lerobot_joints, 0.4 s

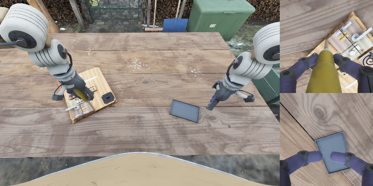R joints 103 48 -115 117 -73 0 17, 339 -320 117, -1 0 -100, -77 64 0, 11, tips 0 -14 130, 0 13 131. L joints 102 36 -105 114 -78 4 67, 355 242 148, 0 -1 -100, 19 98 -1, 21, tips 0 18 145, 0 -20 146. Torso joints 498. Base. Head 0 57. Camera 91 -1 594, 54 0 -84, 0 -100 0
{"right_j1.pos": 103.1, "right_j2.pos": 48.2, "right_j3.pos": -114.5, "right_j4.pos": 116.7, "right_j5.pos": -72.7, "right_j6.pos": 0.2, "right_j7.pos": 16.7, "right_grip.pos": 9, "right_thumb_x.pos": 0.0, "right_thumb_y.pos": -14.2, "right_thumb_z.pos": 130.1, "right_index_x.pos": 0.0, "right_index_y.pos": 13.5, "right_index_z.pos": 130.6, "left_j1.pos": 102.0, "left_j2.pos": 35.8, "left_j3.pos": -104.8, "left_j4.pos": 114.3, "left_j5.pos": -77.8, "left_j6.pos": 4.3, "left_j7.pos": 67.0, "left_grip.pos": 17, "left_thumb_x.pos": 0.0, "left_thumb_y.pos": 18.3, "left_thumb_z.pos": 145.4, "left_index_x.pos": 0.0, "left_index_y.pos": -19.8, "left_index_z.pos": 146.3, "t1.pos": 497.8, "forward.pos": 0.0, "left.pos": 0.0, "turn_left.pos": 0.0, "pan.pos": -0.1, "tilt.pos": 57.0}

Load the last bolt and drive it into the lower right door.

{"right_j1.pos": 103.8, "right_j2.pos": 48.4, "right_j3.pos": -114.3, "right_j4.pos": 117.1, "right_j5.pos": -73.2, "right_j6.pos": 0.7, "right_j7.pos": 17.0, "right_grip.pos": 9, "right_thumb_x.pos": 0.0, "right_thumb_y.pos": -14.3, "right_thumb_z.pos": 130.1, "right_index_x.pos": 0.0, "right_index_y.pos": 13.1, "right_index_z.pos": 130.3, "left_j1.pos": 106.2, "left_j2.pos": 35.0, "left_j3.pos": -109.1, "left_j4.pos": 115.1, "left_j5.pos": -74.6, "left_j6.pos": 6.5, "left_j7.pos": 68.1, "left_grip.pos": 5, "left_thumb_x.pos": 0.0, "left_thumb_y.pos": -12.9, "left_thumb_z.pos": 128.9, "left_index_x.pos": 0.0, "left_index_y.pos": 24.1, "left_index_z.pos": 119.6, "t1.pos": 493.4, "forward.pos": 0.0, "left.pos": 0.0, "turn_left.pos": 0.0, "pan.pos": -0.1, "tilt.pos": 57.0}
